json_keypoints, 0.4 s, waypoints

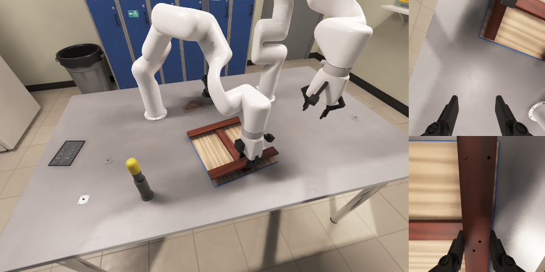R 520 22 59, 1 0 -100, 98 19 1, 40. L 468 298 220, 0 -3 -100, -87 -49 2, 60. Camera 940 -231 658, -69 14 -71, 22 98 -2
{"right": {"points": [519.3, 22.3, 178.6, 490.7, 16.4, 58.4, 549.6, 27.8, 58.8]}, "left": {"points": [468.8, 301.2, 339.7, 433.7, 278.0, 220.4, 503.3, 317.5, 219.1]}}

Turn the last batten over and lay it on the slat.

{"right": {"points": [521.0, 22.3, 168.7, 497.2, 17.2, 48.5, 546.7, 26.7, 48.9]}, "left": {"points": [468.1, 300.2, 340.3, 432.9, 280.0, 220.4, 502.5, 319.6, 220.1]}}
